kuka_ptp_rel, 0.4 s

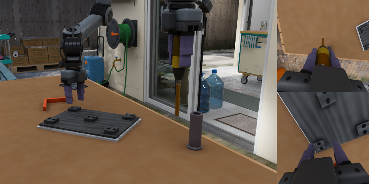R joints 11 1 -46 69 -31 -73 -41, 340 20 72, 0 0 -100, 89 45 0, 52. L joints -3 -3 58 117 3 -113 -62, 216 547 293, 0 0 -100, -1 -100 0, 36. Torso joints 648. Base. Camera 638 1129 400, -45 -85 -26, -89 47 1

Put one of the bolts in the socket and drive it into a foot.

R: PTP_REL {A1 -0.15, A2 0.23, A3 0.13, A4 0.28, A5 -0.13, A6 -0.09, A7 0.00}
L: PTP_REL {A1 -0.13, A2 -0.26, A3 -0.08, A4 0.15, A5 0.00, A6 0.06, A7 0.07}
L: GRIP(25.7)
SET_base({forward 2.7, left 48.4, turn_left -6.23})
